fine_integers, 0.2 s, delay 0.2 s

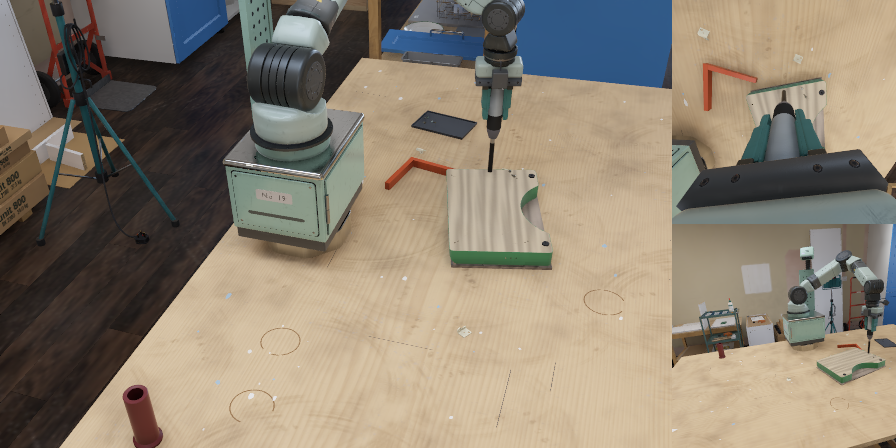R 349 280 956, 0 0 -100, 97 24 0, 32. Camera 557 -1236 1749, -30 76 -58, 94 34 -5
34868,28018,95562,-19340,-24704,-46,3180

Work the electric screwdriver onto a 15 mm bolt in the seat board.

34871,27990,95655,-19350,-24737,-14,0
